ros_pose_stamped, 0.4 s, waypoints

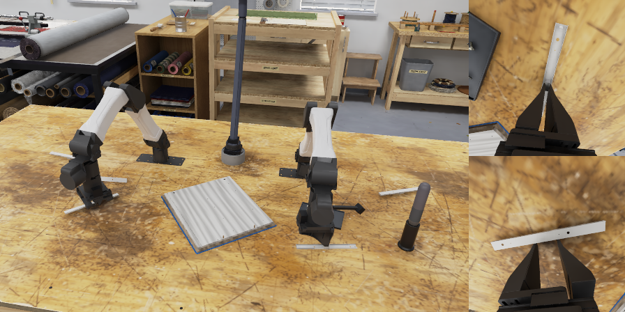R 424 -413 16, 0 1 -100, -73 69 1, 36. L 472 368 19, 0 0 -100, 98 20 0, 7. Camera 1373 222 798, -86 -14 -49, -17 99 2
right_pose: {position: {x: 0.4242, y: -0.4126, z: 0.0160}, orientation: {x: -0.395, y: 0.919, z: 0.004, w: 0.001}}
right_gripper: {position: 0.0357}
left_pose: {position: {x: 0.4721, y: 0.3683, z: 0.0187}, orientation: {x: 0.633, y: 0.774, z: 0.000, w: 0.003}}
left_gripper: {position: 0.0069}

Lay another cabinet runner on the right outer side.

right_pose: {position: {x: 0.4136, y: -0.4256, z: 0.0199}, orientation: {x: -0.398, y: 0.917, z: 0.004, w: 0.001}}
left_pose: {position: {x: 0.4719, y: 0.3683, z: 0.0187}, orientation: {x: 0.633, y: 0.774, z: 0.000, w: 0.003}}
left_gripper: {position: 0.0023}
